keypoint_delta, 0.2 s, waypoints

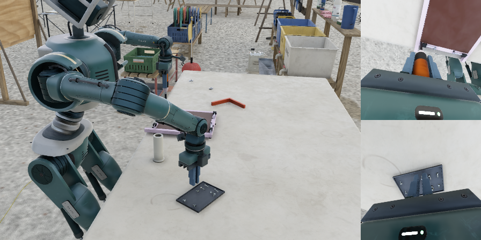R 53 696 1049, 0 100 1, 68 -1 74, 9. L -70 578 1731, 0 100 0, -17 0 -99, 30. Base. Camera 738, 0 41 91, 100 -1 0

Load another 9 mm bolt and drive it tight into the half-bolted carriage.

R500500500497500497503500503 L500499500505500529495500470 B500500500
